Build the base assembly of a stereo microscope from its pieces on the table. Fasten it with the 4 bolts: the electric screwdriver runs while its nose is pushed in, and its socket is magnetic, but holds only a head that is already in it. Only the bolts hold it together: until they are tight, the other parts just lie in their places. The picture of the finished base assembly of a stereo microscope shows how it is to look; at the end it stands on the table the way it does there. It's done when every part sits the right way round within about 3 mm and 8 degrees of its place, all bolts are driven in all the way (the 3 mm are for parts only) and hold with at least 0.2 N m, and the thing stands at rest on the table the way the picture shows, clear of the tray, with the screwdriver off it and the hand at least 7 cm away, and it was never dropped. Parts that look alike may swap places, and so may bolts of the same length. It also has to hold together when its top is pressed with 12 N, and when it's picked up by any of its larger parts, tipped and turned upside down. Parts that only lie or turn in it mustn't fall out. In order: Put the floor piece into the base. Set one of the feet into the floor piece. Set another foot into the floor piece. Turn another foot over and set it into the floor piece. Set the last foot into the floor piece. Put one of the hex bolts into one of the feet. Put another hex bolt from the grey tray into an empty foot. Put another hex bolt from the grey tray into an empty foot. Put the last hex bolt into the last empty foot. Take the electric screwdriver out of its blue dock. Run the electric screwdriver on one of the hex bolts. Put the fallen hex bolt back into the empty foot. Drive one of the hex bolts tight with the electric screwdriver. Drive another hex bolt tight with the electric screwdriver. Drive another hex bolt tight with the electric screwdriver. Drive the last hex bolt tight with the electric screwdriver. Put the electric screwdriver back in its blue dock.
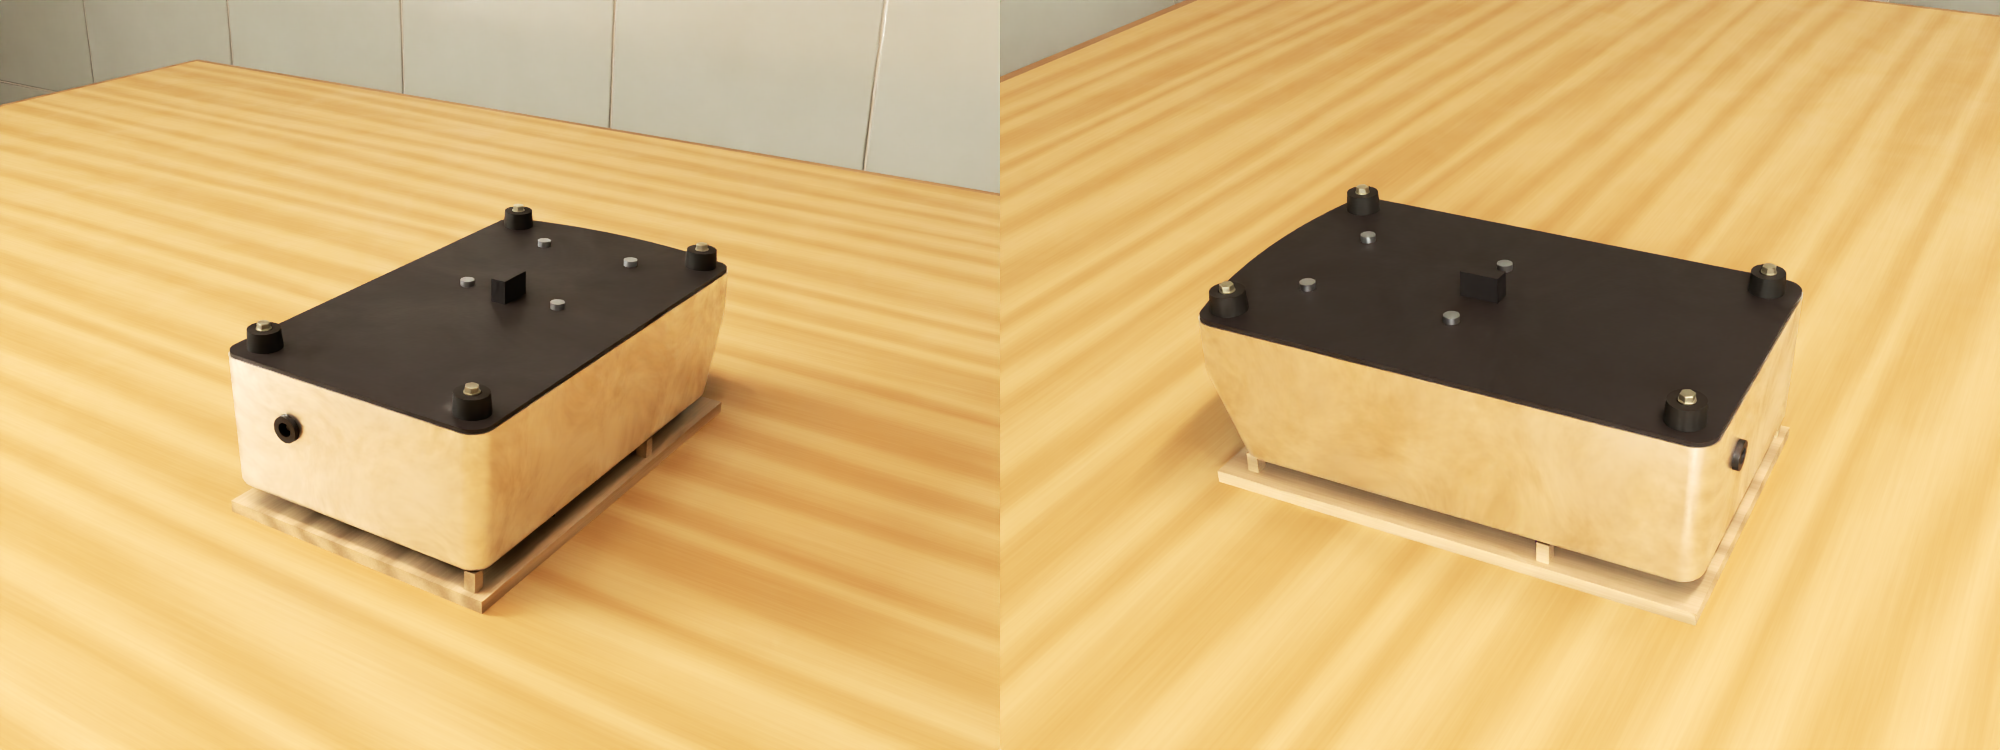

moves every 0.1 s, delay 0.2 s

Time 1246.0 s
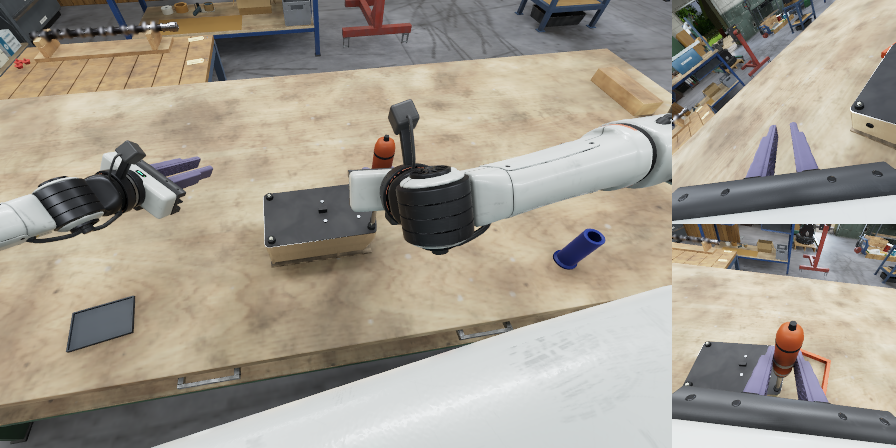C555 R517593345494562578600500508032e594548311 L428613370529551581581532450022e380547253 E484555

hold
hold
hold
hold
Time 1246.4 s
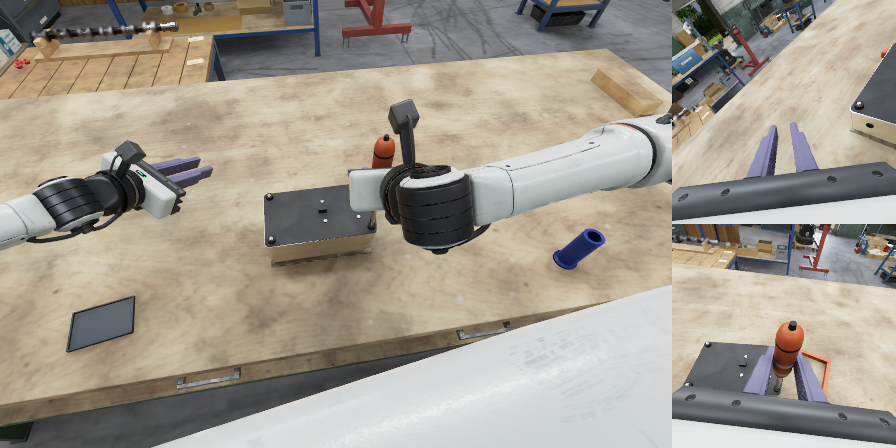C555 R517593345494562578600500508032e594548311 L428613370529551581581532450022e380547253 E484555

hold
hold
hold
hold
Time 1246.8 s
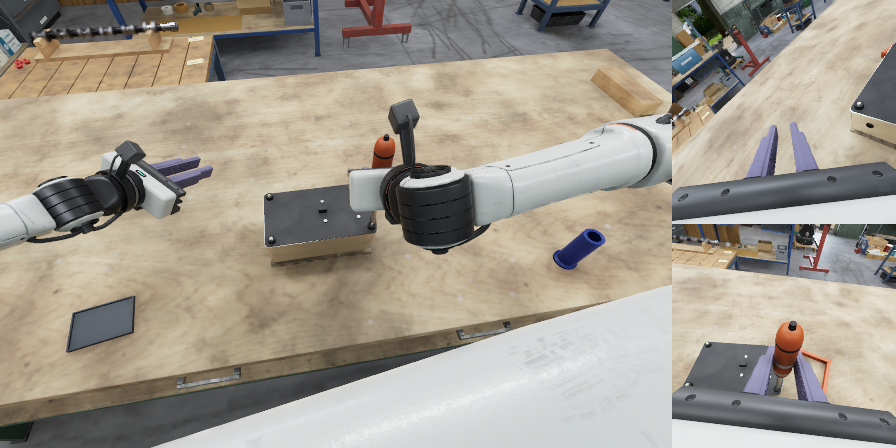C555 R517593345494562578600500508032e594548311 L428613370529551581581532450022e380547253 E484555

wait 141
R500500499
R500501499
R500501500501503500500
R501501500500506500500
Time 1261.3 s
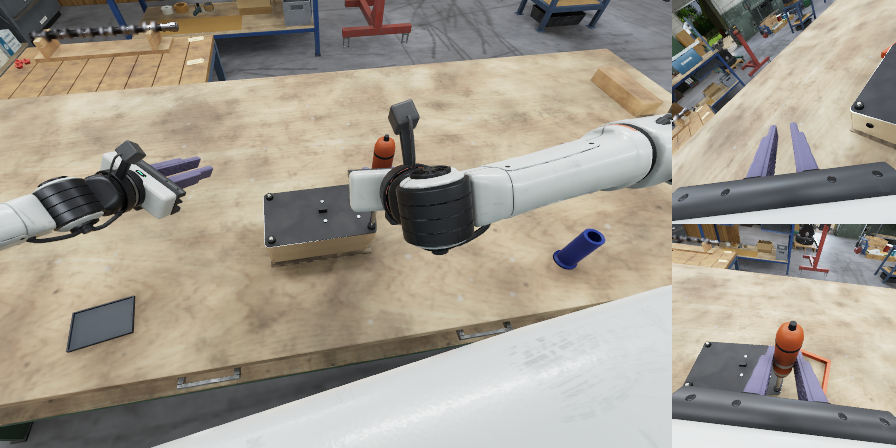C555 R517593345494562578600500508032e594548311 L428613370529551581581532450022e380547253 E484555

R502501500500510500500
R503500500500515500500
R503500500500517500500
R502500499500517500500
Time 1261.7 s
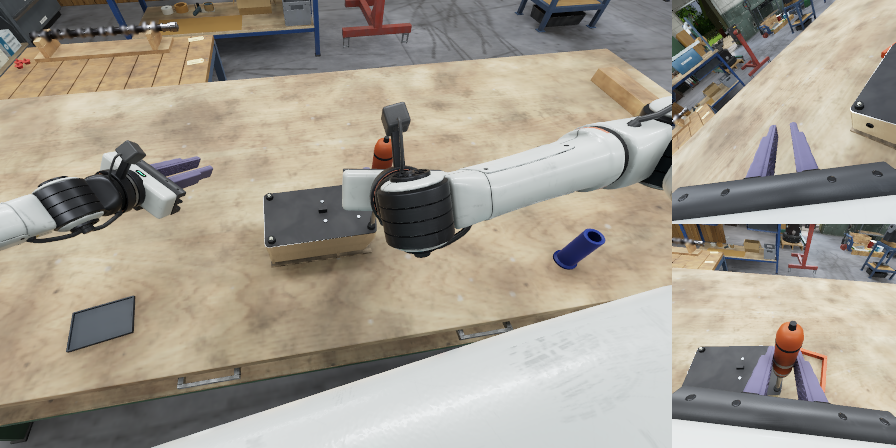C555 R518593345503562578600500496032e590550313 L428613370529551581581532451022e380547253 E484555

R503501499500517500500
R504500499501517499500
R504500499500517500500
R504501500500517500500
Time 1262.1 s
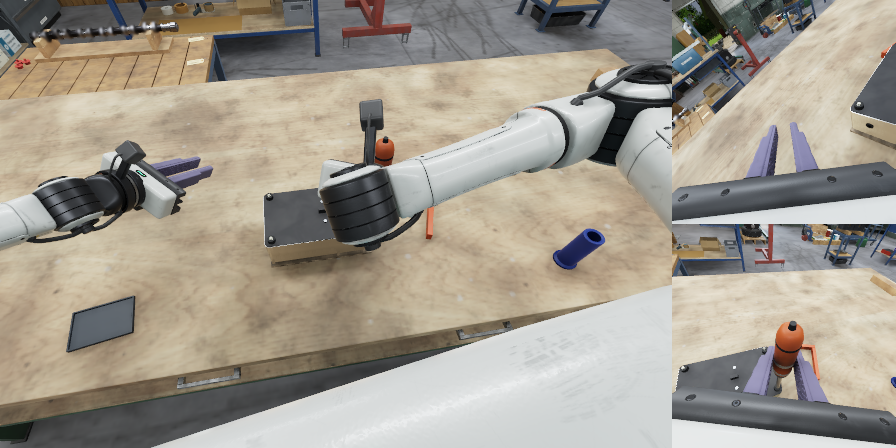C555 R519593345523562575595500470032e576546319 L428613370529551581581532451022e380547253 E484555

R503501499500517500500
R503501498500517500500
R502501499500514500500
R502501499500510500500
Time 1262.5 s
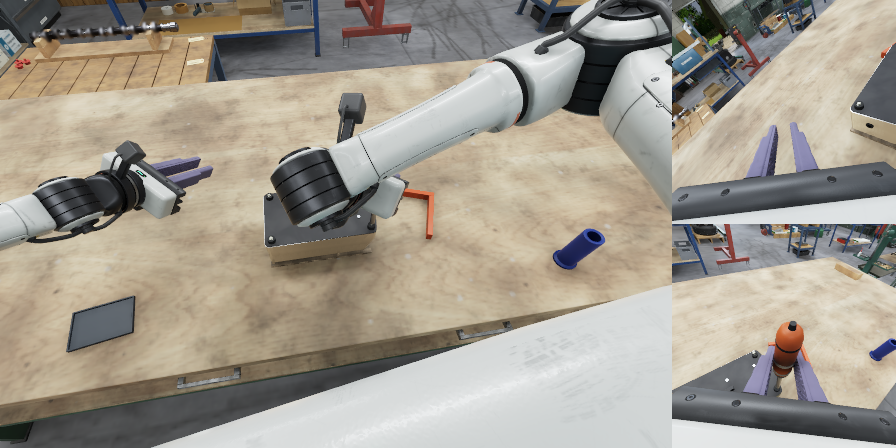C555 R520593345542562566584500446032e562532322 L428613370529551581581532451022e380548253 E484555

R502501500500506500500
hold
hold
hold
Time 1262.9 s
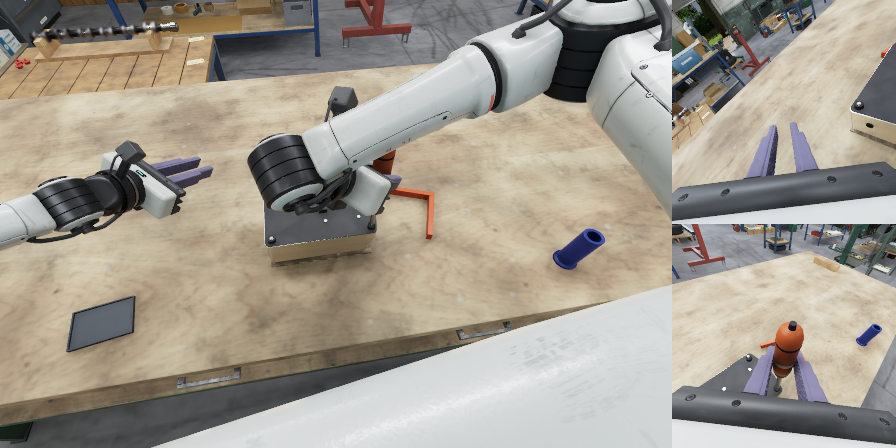C555 R521593344551562559576500435032e556528322 L428613370529551581581532451022e380547253 E484555

Re496494500
R500500500
hold
R500499500 L500499499
